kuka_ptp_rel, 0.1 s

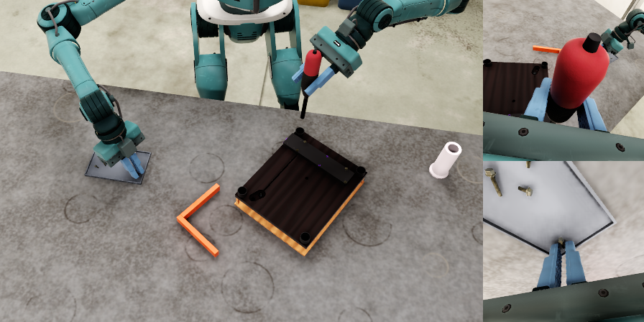R joints 56 65 -59 94 -96 70 161, 514 -338 778, 27 27 -93, -69 73 1, 8. L joints 87 56 -71 120 -89 44 6, 471 69 1014, 44 -75 -50, -86 -51 1, 34. Torso joints 268. Base. Camera 1181 -144 1830, -54 6 -84, 10 100 0

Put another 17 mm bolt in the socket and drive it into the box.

R: GRIP(0.0)
L: GRIP(10.0)
